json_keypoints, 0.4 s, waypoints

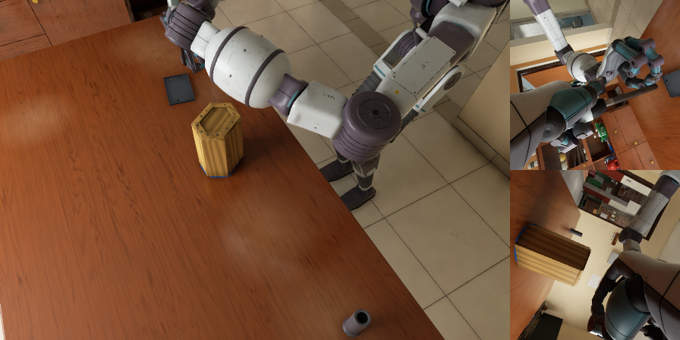R 724 -167 237, 86 49 -14, -47 87 11, 0, tips 24 50 133, 28 65 135, 9 56 78. L 777 -215 375, 54 -74 -40, 83 56 9, 0, tips 85 -117 98, 32 -42 86, 7 -40 72. Base. Camera 962 710 1008, -26 -49 -83, -89 46 1
{"right": {"points": [620.7, -225.8, 254.3, 728.9, -176.2, 236.4, 719.4, -158.7, 238.6], "thumb": [24.1, 50.0, 133.0], "index": [27.9, 64.8, 134.8], "middle": [8.9, 55.8, 78.3]}, "left": {"points": [712.0, -125.9, 423.1, 784.9, -209.2, 375.6, 768.3, -220.3, 373.9], "thumb": [84.7, -117.3, 97.5], "index": [31.6, -42.3, 85.8], "middle": [7.3, -39.7, 72.1]}, "base": [0.0, 0.0, 0.000]}

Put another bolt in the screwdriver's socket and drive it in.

{"right": {"points": [622.1, -224.6, 255.3, 730.5, -175.4, 237.4, 721.1, -157.9, 239.6], "thumb": [25.9, 55.1, 130.0], "index": [28.0, 62.4, 133.9], "middle": [8.8, 55.8, 78.2]}, "left": {"points": [711.8, -125.8, 424.3, 784.5, -208.9, 376.3, 768.0, -220.0, 374.6], "thumb": [82.7, -118.0, 98.3], "index": [31.9, -43.0, 79.5], "middle": [7.3, -45.2, 69.7]}, "base": [-0.1, 0.1, 0.000]}
